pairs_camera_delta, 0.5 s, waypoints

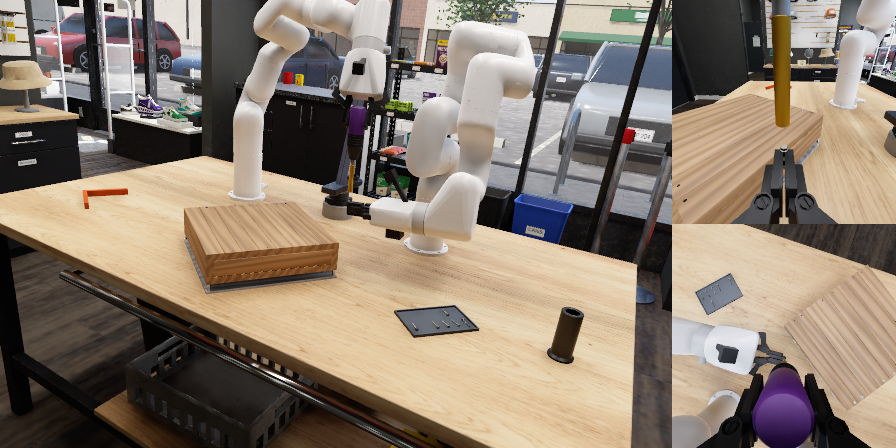R 50 -247 1139, -15 99 -4, -98 -14 16, 36. L 52 -36 1201, -90 -15 41, 44 -27 86, 2. Camera 522, 9 -94 -34

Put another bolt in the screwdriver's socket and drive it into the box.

R: position x=-3 y=+14 z=+7 rotation rx=-0.4 ry=+0.8 rz=+0.1 grip=-36 | L: position x=+0 y=-1 z=+0 grip=-1
